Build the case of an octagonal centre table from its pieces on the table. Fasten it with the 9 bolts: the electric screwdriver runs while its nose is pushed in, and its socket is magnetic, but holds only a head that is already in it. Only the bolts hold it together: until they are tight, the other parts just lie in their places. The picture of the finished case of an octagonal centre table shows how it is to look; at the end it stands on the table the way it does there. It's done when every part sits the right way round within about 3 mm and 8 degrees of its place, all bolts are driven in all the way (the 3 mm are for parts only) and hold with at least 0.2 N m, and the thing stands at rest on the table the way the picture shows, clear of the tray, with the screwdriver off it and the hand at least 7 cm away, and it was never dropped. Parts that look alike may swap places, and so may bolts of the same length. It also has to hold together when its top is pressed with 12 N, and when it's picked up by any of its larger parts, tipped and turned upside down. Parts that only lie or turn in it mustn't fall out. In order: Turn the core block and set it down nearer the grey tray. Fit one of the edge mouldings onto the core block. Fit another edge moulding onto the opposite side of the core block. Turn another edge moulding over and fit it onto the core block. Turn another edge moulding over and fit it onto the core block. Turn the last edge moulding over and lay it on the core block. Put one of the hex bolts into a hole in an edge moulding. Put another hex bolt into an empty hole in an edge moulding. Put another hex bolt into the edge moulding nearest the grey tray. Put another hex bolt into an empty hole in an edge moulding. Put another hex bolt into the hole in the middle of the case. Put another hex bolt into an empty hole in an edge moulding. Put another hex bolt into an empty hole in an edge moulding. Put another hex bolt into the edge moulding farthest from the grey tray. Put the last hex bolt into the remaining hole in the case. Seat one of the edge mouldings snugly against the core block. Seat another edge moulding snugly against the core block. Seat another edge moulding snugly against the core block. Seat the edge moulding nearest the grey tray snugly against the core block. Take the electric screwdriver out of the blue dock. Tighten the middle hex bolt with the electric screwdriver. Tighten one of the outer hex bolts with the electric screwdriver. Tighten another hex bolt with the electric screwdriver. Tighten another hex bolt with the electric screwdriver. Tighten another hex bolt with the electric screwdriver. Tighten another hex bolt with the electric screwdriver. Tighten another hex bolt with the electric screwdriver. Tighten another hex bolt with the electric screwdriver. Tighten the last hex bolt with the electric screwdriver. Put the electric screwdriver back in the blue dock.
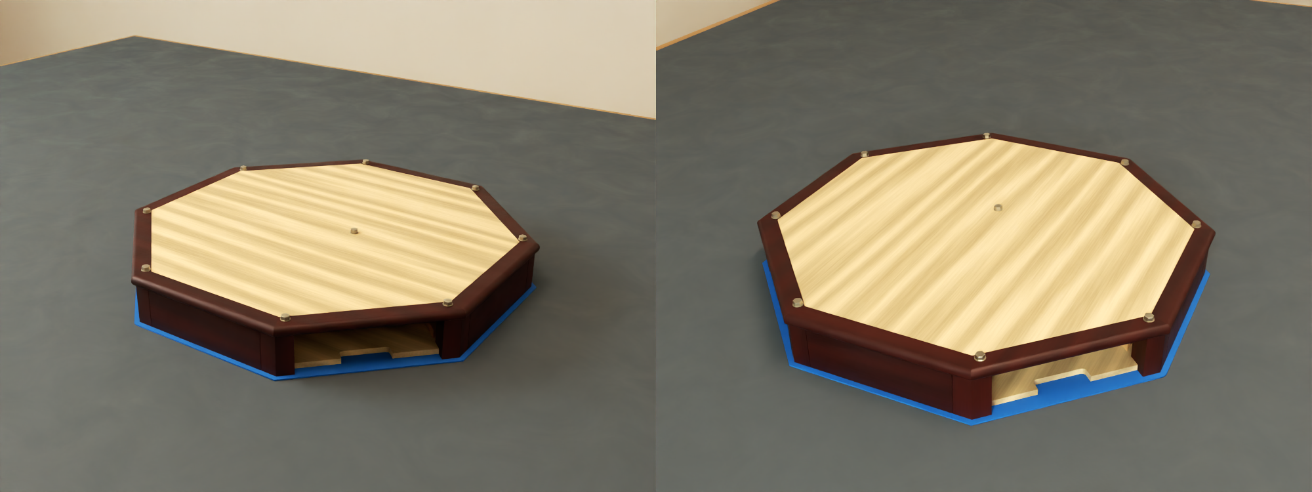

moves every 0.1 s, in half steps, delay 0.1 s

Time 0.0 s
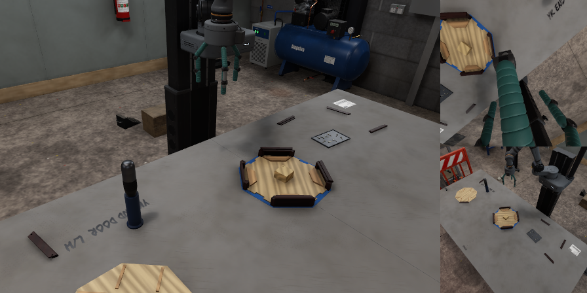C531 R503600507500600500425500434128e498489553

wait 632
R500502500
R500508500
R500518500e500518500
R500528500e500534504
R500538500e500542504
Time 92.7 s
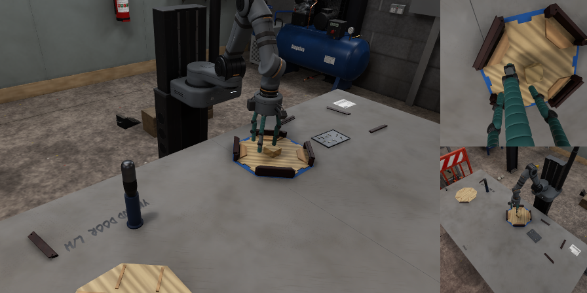C531 R545661519500600500532500595078e529543555

hold
hold
hold
hold
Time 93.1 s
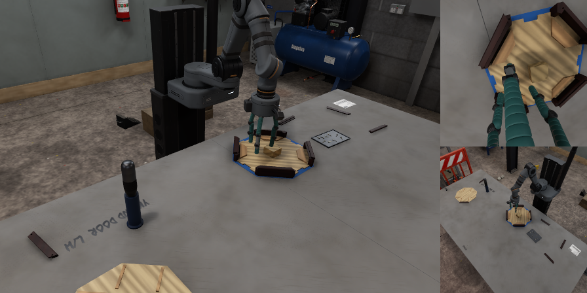C531 R544661518500600500532500595078e526543552

hold
hold
hold
hold
hold
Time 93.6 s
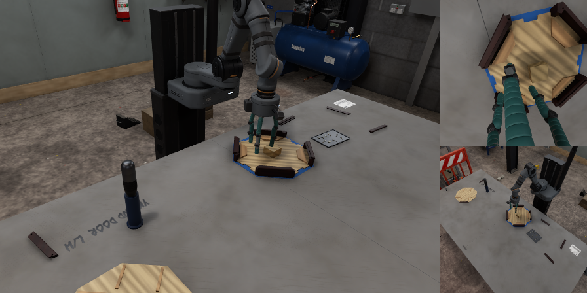C531 R544661518500600500532500595078e526543552

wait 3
R502500502500498500503
R511498517500486500503
R523496536500470500494
R534498558500444500500
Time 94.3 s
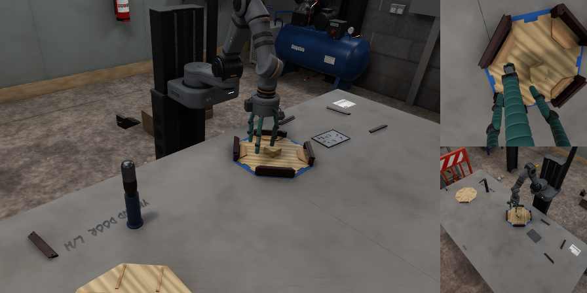C531 R545661519500600500528500596081e526543553

R543500571500422500495
R548500577500412500500
R548498579500410500500
R548500581502410500497
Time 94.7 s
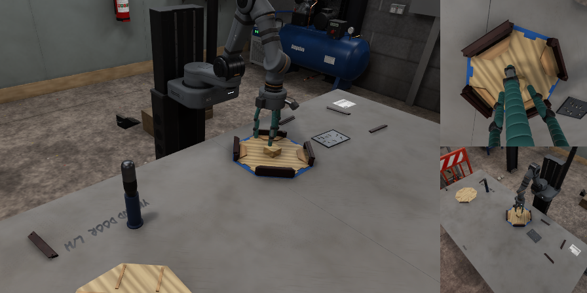C531 R554661533500600500475500597070e530541562

R548502581502410500494
R548502579502410500500
R548500579502410500497
R548500579502410500500
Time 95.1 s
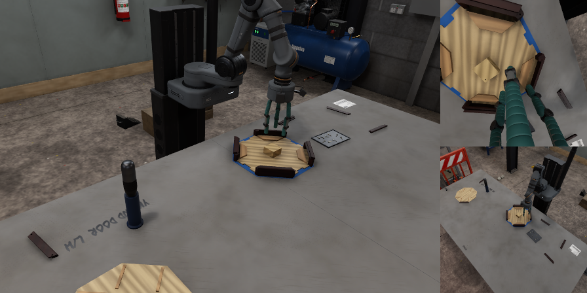C531 R564661551499600499419500558064e535540572

R548500579502410500497
R548500579502410500500
R548500577502410500500
R548500579502410500497
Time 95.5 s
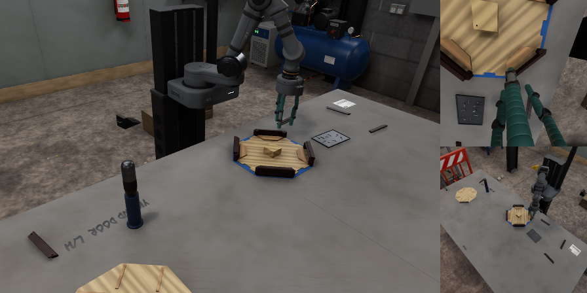C531 R575661568499600499400499493057e541541580

R548500579502410500494
R550500579502410498500
R548500577502410500497
R543502571502418500500
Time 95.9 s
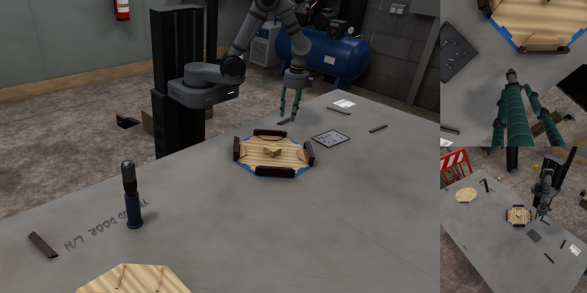C531 R586661585499600499428499431051e547542588

R536508560502432500500
R523518536502456500500
R509524515502482498500
R502516504502496498500
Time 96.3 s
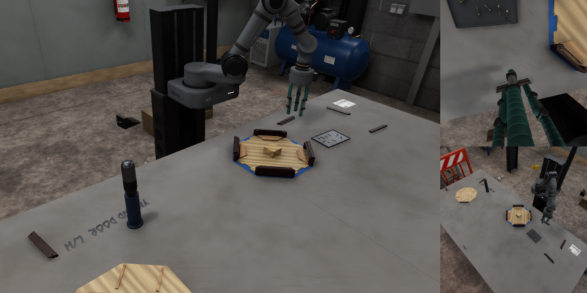C531 R593663598499600499471498404048e554546595

hold
R500500498
hold
hold
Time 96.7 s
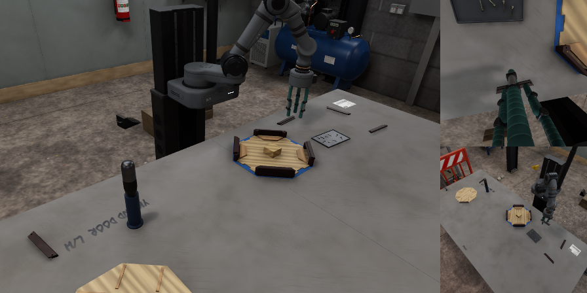C531 R593665598499600500473499404048e555546595

hold
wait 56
R500502502
R491510511
R480522524
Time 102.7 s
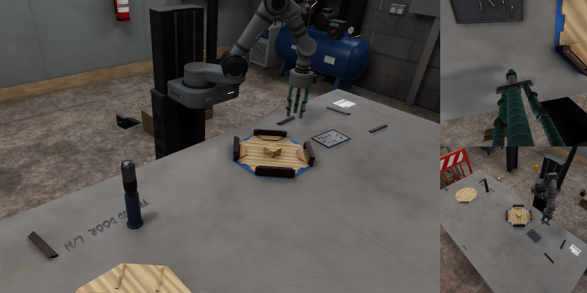C531 R593665598500600500473500404048e556546595

R474528532
R472530534
R478530528
R485528517
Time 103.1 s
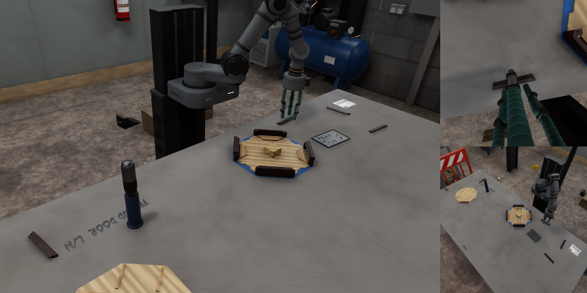C531 R588671605499600499473499404048e557547599

R492524507502500500500
R498520502
R500512500
hold
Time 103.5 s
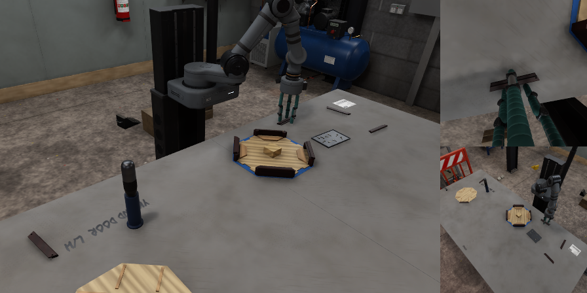C531 R586676606500600500473500404048e561550601

hold
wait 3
R500504500500500500490
R500504500500500500490
R500504500500500502490
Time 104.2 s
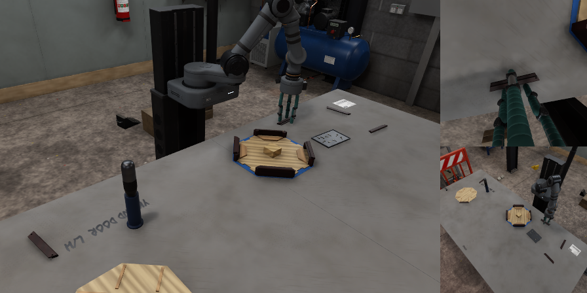C531 R586676606500600500473500404045e561550601

R500504500500500502483
hold
hold
hold
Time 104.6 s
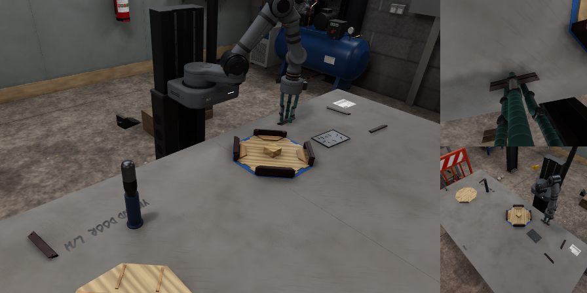C531 R586676606500600500473500404033e561550601

hold
hold
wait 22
R498488500
R498468500
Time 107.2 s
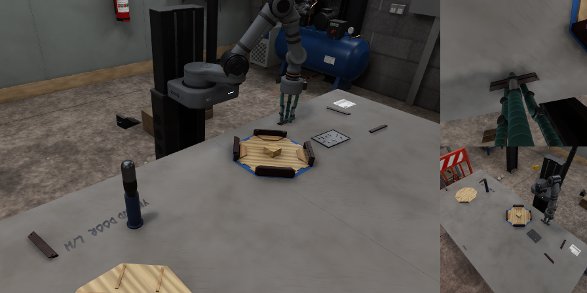C531 R586676606499600500473500404032e561550601

R500446500
R500436500
R500446502
R502462502
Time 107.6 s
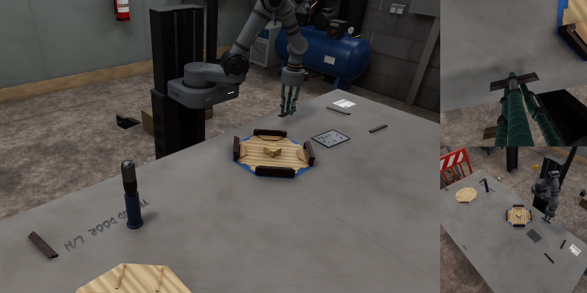C531 R586664606500600500473500404032e552544600

R502480500
R502492500500500500500
R500500500
hold
hold
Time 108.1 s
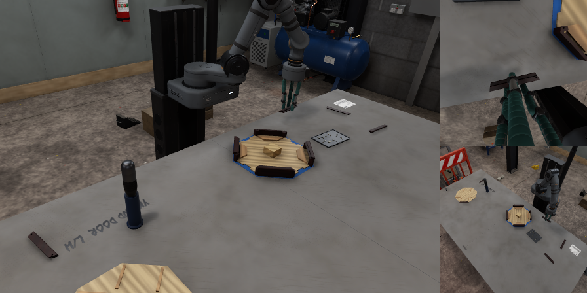C531 R586660607499600500473500404032e548543599

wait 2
B500493500
B500479500
B500463500
B500452500
